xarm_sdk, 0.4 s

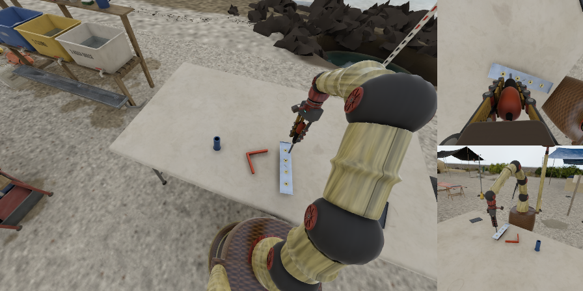R 586 -114 185, -23 1 -97, -90 -37 21, 31. Base. Camera 47 201 869, 52 8 -85, 16 -99 0
arm.set_servo_cartesian([585.7, -114.0, 184.9, 167.9, 5.6, -68.8])
arm.set_gripper_position(198)
base.move(0.0, 0.0, 0.0)

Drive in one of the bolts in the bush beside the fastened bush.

arm.set_servo_cartesian([533.0, -116.6, 191.0, 179.3, 1.4, -58.3])
arm.set_gripper_position(96)
